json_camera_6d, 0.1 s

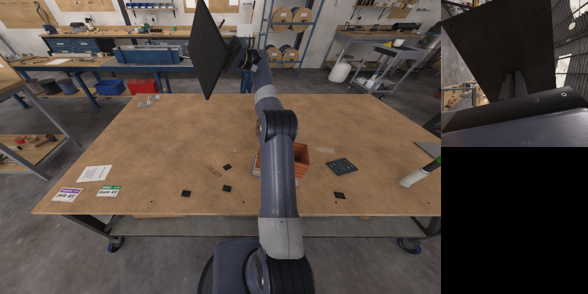R -37 -310 481, -86 14 -49, 39 -43 -81, 7. Base. Head 0 45. Camera 698, 0 -70 -71
{"arm": {"position": [-0.037, -0.310, 0.481], "rotation": [0.326, 0.892, -0.314, 0.392, -0.430, -0.814], "gripper": 0.007}, "base": [0.000, 0.000, 0.000], "head": [0.001, 0.788]}

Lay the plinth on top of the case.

{"arm": {"position": [-0.037, -0.310, 0.480], "rotation": [0.324, 0.892, -0.314, 0.394, -0.430, -0.812], "gripper": 0.000}, "base": [0.000, 0.000, 0.000], "head": [0.000, 0.792]}
